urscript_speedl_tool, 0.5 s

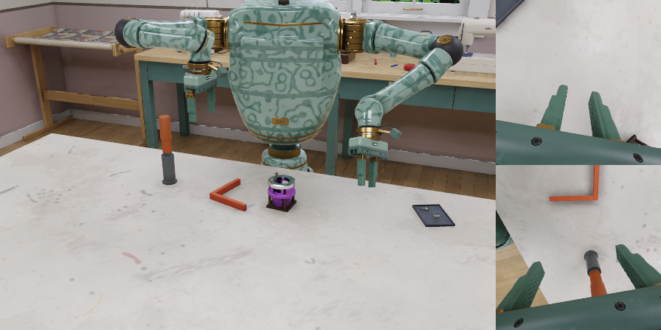R -141 463 1450, -1 100 0, -44 0 -90, 96. L 325 629 1309, -9 85 -52, -84 -34 -42, 30. Base. Camera 705, -1 40 92, 100 1 0

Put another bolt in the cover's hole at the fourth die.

speedl(in_tool([0.000, 0.000, 0.000, 0.00, 0.00, 0.00]), a=5) # right
rq_move(32) # right
speedl(in_tool([0.108, -0.136, 0.038, 0.41, -0.36, -0.47]), a=5) # left
rq_move(186) # left
set_base([0.000, 0.000, 0.000])
